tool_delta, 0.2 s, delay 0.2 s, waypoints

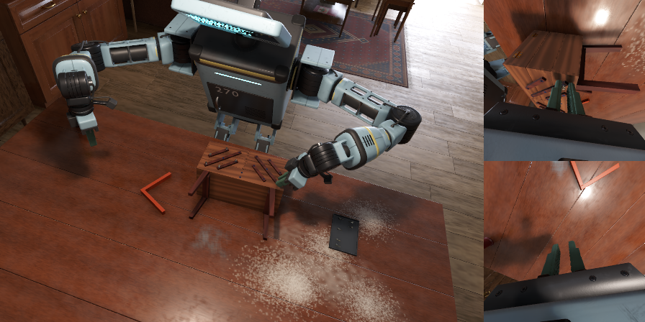R -406 783 791, 0 100 0, 51 1 -86, 18. L 211 849 722, -43 86 27, -42 8 -90, 12. Base. Camera 1019, 7 73 69, 100 -9 0

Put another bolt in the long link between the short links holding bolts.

R500500500 L494497476499499513508 B500500500
